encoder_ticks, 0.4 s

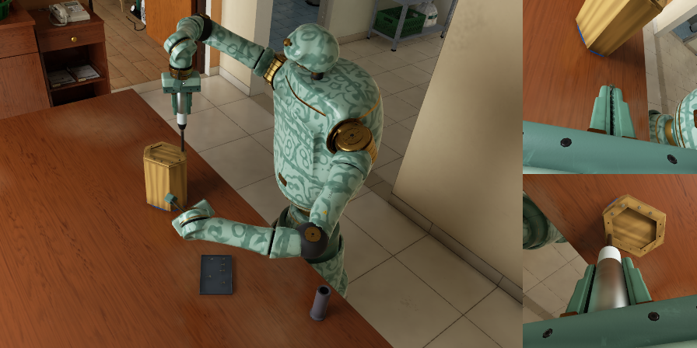R joints 126 35 -94 99 -108 121 -56, 467 -148 361, 0 0 -100, 99 -17 0, 31. L joints 70 39 -63 81 -87 88 -69, 521 109 170, -20 -80 -57, -90 -9 43, 2. Torso joints 281. Base. Camera 835 1080 1133, -38 -69 -62, -90 42 9
3482,2441,984,3179,815,3427,1410,31,2845,2497,1333,2968,1064,3053,1262,2,281,0,0,2048

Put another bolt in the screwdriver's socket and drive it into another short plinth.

3475,2449,987,3188,814,3418,1417,0,2805,2362,1429,2840,1197,3059,969,5,281,0,0,2048
